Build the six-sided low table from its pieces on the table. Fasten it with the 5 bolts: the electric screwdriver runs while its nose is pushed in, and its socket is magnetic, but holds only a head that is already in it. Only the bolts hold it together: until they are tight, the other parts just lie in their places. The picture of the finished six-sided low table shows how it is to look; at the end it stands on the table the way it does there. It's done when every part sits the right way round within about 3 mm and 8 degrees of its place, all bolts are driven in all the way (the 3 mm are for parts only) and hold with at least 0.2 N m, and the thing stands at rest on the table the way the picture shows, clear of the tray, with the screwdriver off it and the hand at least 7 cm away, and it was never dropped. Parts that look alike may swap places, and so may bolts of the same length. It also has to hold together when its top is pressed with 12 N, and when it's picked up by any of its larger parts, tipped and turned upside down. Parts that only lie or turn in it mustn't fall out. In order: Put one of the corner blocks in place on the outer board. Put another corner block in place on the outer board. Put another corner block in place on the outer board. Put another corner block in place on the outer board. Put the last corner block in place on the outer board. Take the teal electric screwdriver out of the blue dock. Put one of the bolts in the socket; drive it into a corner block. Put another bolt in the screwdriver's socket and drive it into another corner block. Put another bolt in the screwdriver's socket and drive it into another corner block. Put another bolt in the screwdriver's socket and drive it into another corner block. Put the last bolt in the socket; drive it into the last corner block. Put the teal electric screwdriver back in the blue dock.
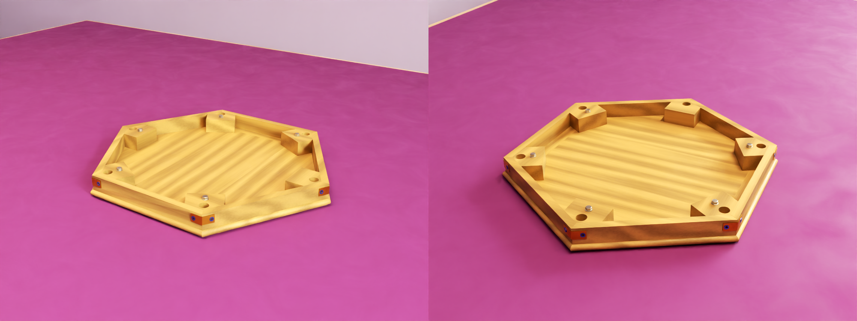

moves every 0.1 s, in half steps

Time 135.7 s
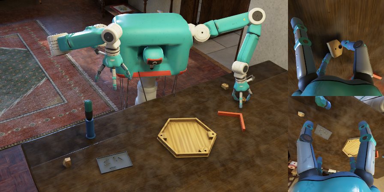C536 R469691539500600500599500516126t500427623i572500623m500572623r428500623e407664566 L653775624523597494592476468041t500528624i590500614m500473623r404500608e657664667

L502502500509500530500t500501500m500499500
L498502500508500526500t500506500m500494500
L494502501507500521500
L493500503506500515500
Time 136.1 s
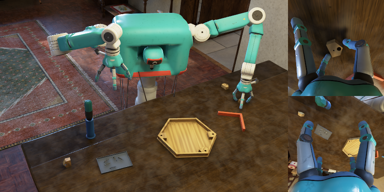C536 R469691539500600500599500516126t500427623i572500623m500572623r428500623e407664566 L652776624503600499594497467051t500533624i590500614m500468623r404500608e657664667

L498498502
hold
hold
hold
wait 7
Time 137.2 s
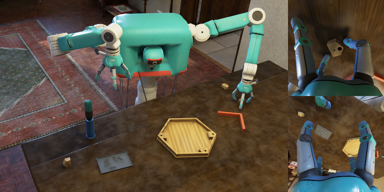C536 R469691539500600500599500516126t500427623i572500623m500572623r428500623e407664566 L652776624501600501595500467054t500534624i590500614m500467623r404500608e657664667

hold
hold
hold
hold
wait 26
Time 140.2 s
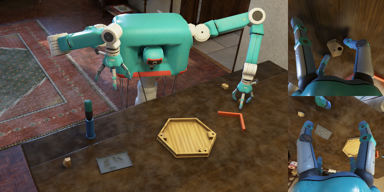C536 R469691539500600500599500516126t500427623i572500623m500572623r428500623e407664566 L652776624501600501595500467054t500534624i590500614m500467623r404500608e657664667

L500484502
L500460502
L500446502500486500500
L499452504500460502500
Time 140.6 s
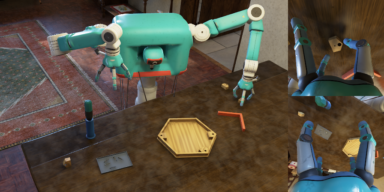C536 R469691539500600500599500516126t500427623i572500623m500572623r428500623e407664566 L652769624501600501596500472054t500534624i590500614m500467623r404500608e655660670

L499468504500438502500
L499484506500424500500
L499492508500418500500
L499494508498418500500
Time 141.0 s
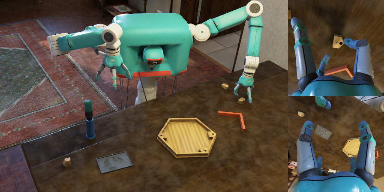C536 R469691539500600500599500516126t500427623i572500623m500572623r428500623e407664566 L651765625500600501597500526054t500534624i590500614m500467623r404500608e653656672

L499500508498424500500e501502508
L499510506500434500500
L499522504500452502500
L499532504500476500500
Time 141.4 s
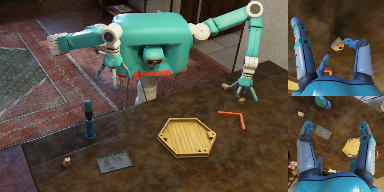C536 R469691539500600500599500516126t500427623i572500623m500572623r428500623e407664566 L651768627499600500573500568054t500534624i590500614m500467623r404500608e654658672

L498534502
L498530502
L500520502
L500508502
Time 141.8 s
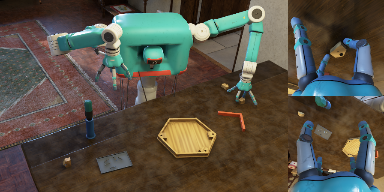C536 R469691539500600500599500516126t500427623i572500623m500572623r428500623e407664566 L651775627500600500571500570054t500534624i590500614m500467623r404500608e656662668

Lt500494500i506500495m500506500
hold
Lt500494500
Lt500494500m500506500
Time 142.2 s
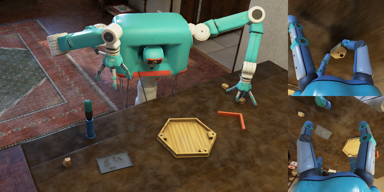C536 R469691539500600500599500516126t500427623i572500623m500572623r428500623e407664566 L651775627500600500571500570043t500528624i595500610m500471623r404500608e656663668

Lt500494500m500506500
Lt500494500i501500499m500506500
Lt500497498m500505498
Lt500490496i499500501m500514494r503500503
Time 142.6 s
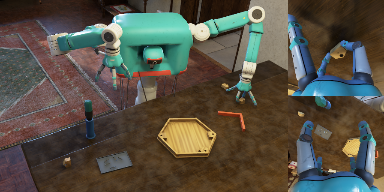C536 R469691539500600500599500516126t500427623i572500623m500572623r428500623e407664566 L651775627500600500571500570037t500525624i595500609m500474624r404500608e656662668

Lt500484492i496500503m500523488r505500504
Lt500482491i494500505m500525487
Lt500482491i494500505r505500504
Li495500504r505500504
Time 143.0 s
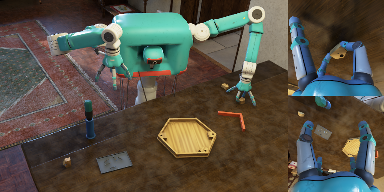C536 R469691539500600500599500516126t500427623i572500623m500572623r428500623e407664566 L651775627500600500571500570034t500523623i591500613m500476623r409500613e656663668

Lt500483492i495500504r505500504
Lr506500504
Li497500502r506500504
Lr505500503
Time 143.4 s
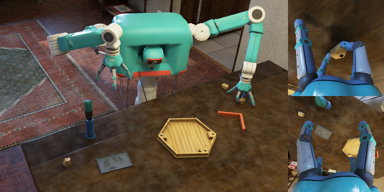C536 R469691539500600500599500516126t500427623i572500623m500572623r428500623e407664566 L651775627500600500571500570034t500523623i586500617m500476623r415500617e656663668

Lr505500503
Li499500501
L500494502r503500502
L502472500
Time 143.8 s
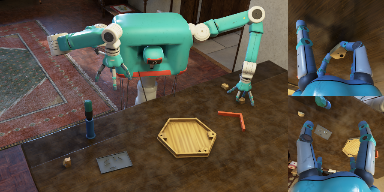C536 R469691539500600500599500516126t500427623i572500623m500572623r428500623e407664566 L651775627500600500571500570034t500523623i585500618m500476623r419500620e656662668

L500444500
L481432491500516500500
L457432477500540500500i501500499r499500499
L435454465500558500500
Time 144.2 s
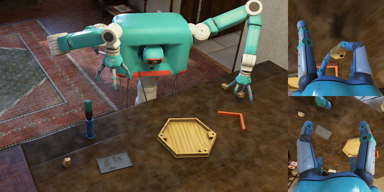C536 R469691539500600500599500516126t500427623i572500623m500572623r428500623e407664566 L645761623500600500584500555034t500523623i583500619m500476623r420500620e653656673

L418480454500572502500r499500499
L413494449502578500500r501500501
L411494447500578500500r503500501
L411494449500578500500r502500501
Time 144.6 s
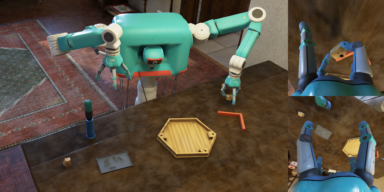C536 R469691539500600500599500516126t500427623i572500623m500572623r428500623e407664566 L628760613500600501600500506034t500523623i581500620m500476623r420500620e657663664

L413496449500580500500r500500499
L415498450500578500500r501500500
L413496449500578502500r502500501e500558403
L413496447500578502500r503500501
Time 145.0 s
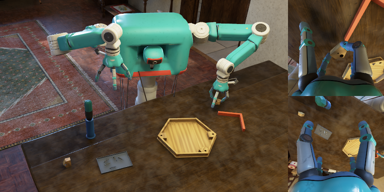C536 R469691539500600500599500516126t500427623i572500623m500572623r428500623e407664566 L607760600500600501581501441034t500523623i581500620m500476623r423500621e660677645

L413498447500578500500
L415498450500576500500
L415496450498578500500e456534394
L413494449498578500500
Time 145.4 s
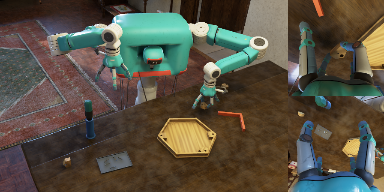C536 R469691539500600500599500516126t500427623i572500623m500572623r428500623e407664566 L588760589501600501533500406034t500523623i581500620m500476623r425500622e653688621

L411492449500578500500
L411492449500578500500
L413494449500580500500
L415496448500578502500
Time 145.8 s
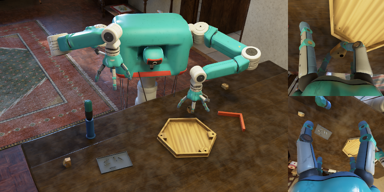C536 R469691539500600500599500516126t500427623i572500623m500572623r428500623e407664566 L568759577501600501474501404034t500523623i581500620m500476623r425500622e638692600

L415496448500578502500
L415498452498578500500e419498438
L416500456498574500500
L435510465500558502500
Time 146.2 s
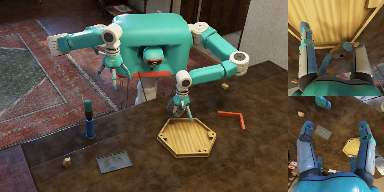C536 R468691539500600500599500516126t500427623i572500623m500572623r428500623e407665566 L550760566501600501426501433034t500523623i581500620m500476623r425500622e620693587

L457524477500540502500
L478532488498522500500
L492532497
L500518502
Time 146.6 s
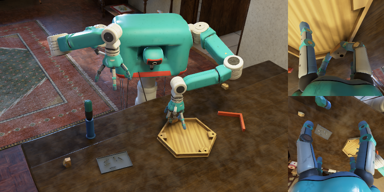C536 R469691539500600500599500516126t500427623i572500623m500572623r428500623e407665566 L546767564501600500417501444034t500523623i581500620m500476623r425500622e613697584

L502504502
hold
hold
hold
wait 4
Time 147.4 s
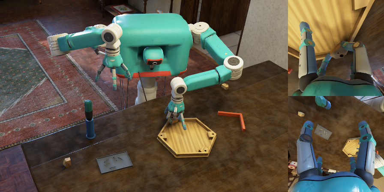C536 R469691539500600500599500516126t500427623i572500623m500572623r428500623e407665566 L546768564501600500418501443034t500523623i581500620m500476623r425500622e613698584

hold
hold
hold
hold
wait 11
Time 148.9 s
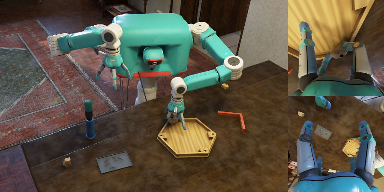C536 R469691539500600500599500516126t500427623i572500623m500572623r428500623e407665566 L546768564501600500418501443034t500523623i581500620m500476623r425500622e613698584

hold
L500500502502502502500
L497508506504502503500
L497514508504502503500
L497514506
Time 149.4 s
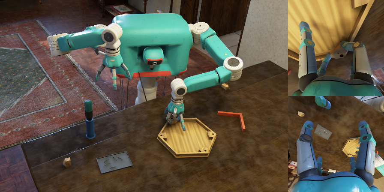C536 R469691539500600500599500516126t500427623i572500623m500572623r428500623e407665566 L545770564499600502417500444034t500523623i581500620m500476623r425500622e613699584

L497512506
L497510506
L497506504
hold
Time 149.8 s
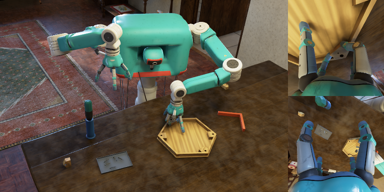C536 R469691539500600500599500516126t500427623i572500623m500572623r428500623e407665566 L545773565499600502417500445034t500523623i581500620m500476623r425500622e612701585

L500496502
hold
hold
L500496502
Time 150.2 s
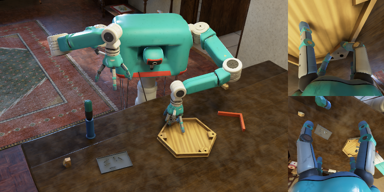C536 R469691539500600500599500516126t500427623i572500623m500572623r428500623e407665566 L545773565499600502417500445034t500523623i581500620m500476623r425500622e613701585

L500498502500498502500
L499498504
L497498504
L495498503
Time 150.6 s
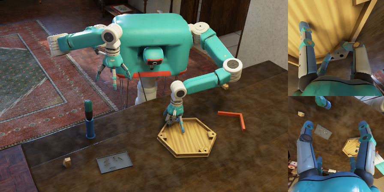C536 R469691539500600500599500516126t500427623i572500623m500572623r428500623e407665566 L545773565498600502417500444034t500523623i581500620m500476623r425500622e613701585

L499498504
L501498506
L499498504m500522489
L498498502
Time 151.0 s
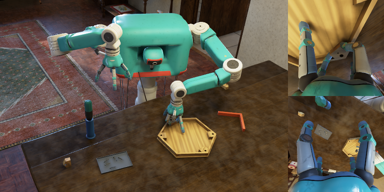C536 R469691539500600500599500516126t500427623i572500623m500572623r428500623e407665566 L545773566498600502417500444028t500521622i582500620m500479622r425500622e613702585

L498498502
L502500502
hold
L500498500
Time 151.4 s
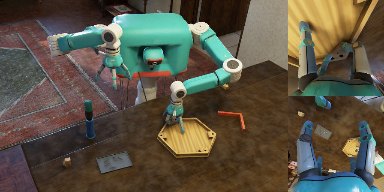C536 R469691539500600500599500516126t500427623i572500623m500572623r428500623e407665566 L545774566498600502417500444028t500520622i582500620m500479622r425500622e613702585

hold
hold
Lt500486494
hold
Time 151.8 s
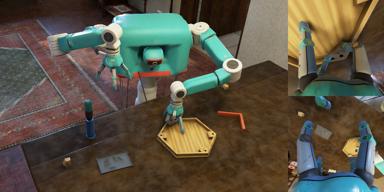C536 R469691539500600500599500516126t500427623i572500623m500572623r428500623e407665566 L545774565498600502417500444028t500520622i582500620m500479622r425500622e613702585

hold
hold
Lt500487494m500520490e501514506
Lt500494497i501500499m500509496
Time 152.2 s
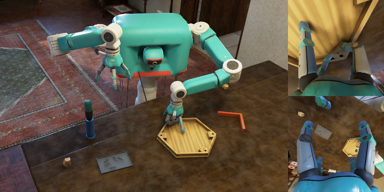C536 R469691539500600500599500516126t500427623i572500623m500572623r428500623e407664566 L545774565498600502417500444028t500520622i582500619m500478622r425500622e613703585

Lt500501500i501500500m500499500
Lt500502500m500498500
Lt500503500i501500499m500497500
Lt500503500m500497500
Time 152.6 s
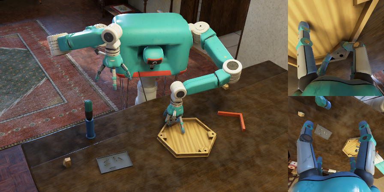C536 R469691539500600500599500516126t500427623i572500623m500572623r428500623e407664566 L545774565498600502417500444034t500523622i582500620m500476622r425500622e613704586

Lt500503500i501500499m500497500r497500499
L500496500t500503500i505500497r493500497
Lt500503501i509500494m500498501r487500493
L502494500t500505501i511500492m500496501r487500492
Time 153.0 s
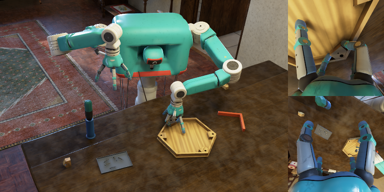C536 R469691539500600500599500516126t500427623i572500623m500572623r428500623e407664566 L545774565498600502417500444039t500526622i586500617m500474622r419500619e613704586

L502490498i508500494r489500493
L502480498i507500494m500497500r491500493
L502472498m500498500r494500495
L502460500r497500497
